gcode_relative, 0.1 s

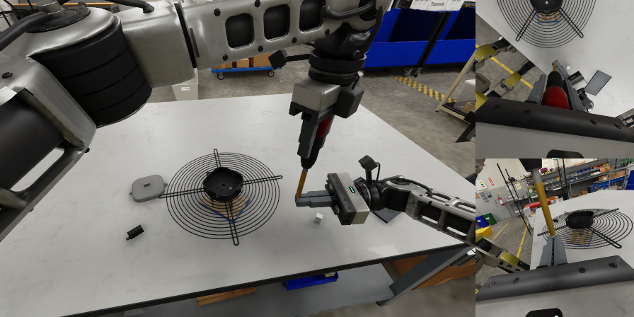R 424 -144 886, 0 99 -10, 100 0 0, 2. L 424 -133 1039, 1 0 -100, 66 -75 1, 35. Base. Head 0 40. Camera 125 0 1259, 77 0 -64, 0 -100 0

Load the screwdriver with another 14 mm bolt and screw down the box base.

T1 G91 G1 X0.0 Y0.6 Z1.0 A0.0 B0.0 C0.0 S0.0
T2 G91 G1 X0.0 Y0.0 Z0.0 A0.0 B0.0 C0.0 S24.7
